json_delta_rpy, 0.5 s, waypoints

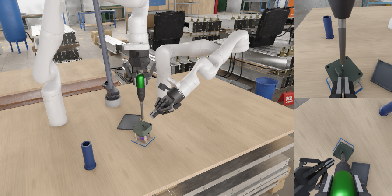R 425 6 292, 1 0 -100, -52 -86 0, 32. L 430 67 124, -5 -84 -54, -100 7 -1, 2. Camera 1184 -330 605, -82 39 -43, 45 89 -3

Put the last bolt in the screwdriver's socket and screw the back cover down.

{"right": {"position": {"x": -0.1, "y": 0.1, "z": -2.2}, "rotation": {"roll": -0.1, "pitch": 0.0, "yaw": 0.0}, "grip": 0.00}, "left": {"position": {"x": -0.1, "y": 0.0, "z": 0.1}, "grip": 0.07}}
